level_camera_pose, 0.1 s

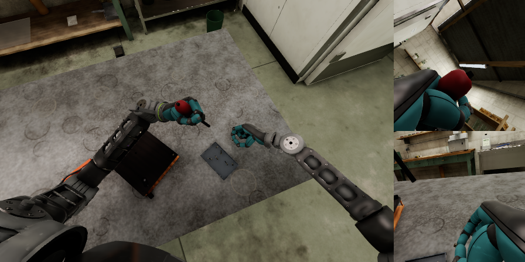R 151 660 213, -65 74 -19, -33 -5 94, 0, tips 18 41 106, 19 53 107, 7 45 63, -10 43 56. L 8 400 166, 54 -19 -82, -71 43 -57, 0, tips 35 -62 103, 20 -36 70, 5 -35 70, -9 -31 64. Base. Camera 738, 0 93 36, 100 0 0
R538665303435574481467495594000t500500500i500500500m500500500r500500500 L502600291554481418429543443000t500500500i500500500m500500500r500500500 B500500500

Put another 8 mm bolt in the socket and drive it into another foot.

R538662301425562479469494595000t501504497i500495497 L511603284554481418432547444000t500499500i502490485m500491489r499490490
